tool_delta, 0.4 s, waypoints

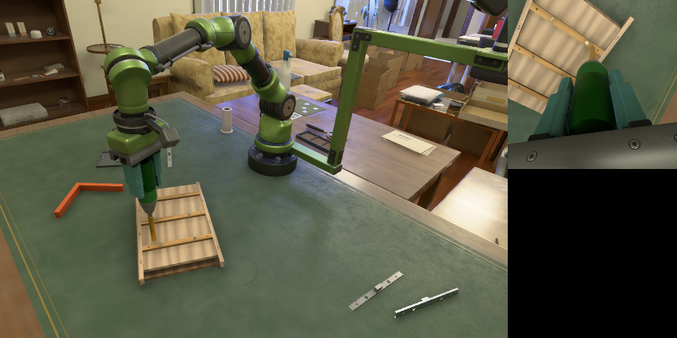R -191 368 512, 0 100 0, -45 0 -89, 38. Camera 1331, 3 53 85, 100 -5 0

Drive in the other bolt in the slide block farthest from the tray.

R505500502503498500462
